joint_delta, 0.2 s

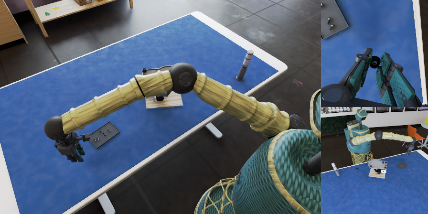R joints 118 -7 50 56 -41 -76 -159, 884 190 119, 1 1 -100, -42 91 1, 20. Torso joints 430. Base. Camera 395 410 981, 23 -57 -79, -92 -38 0

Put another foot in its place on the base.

R544549500580505507507492 B500500500
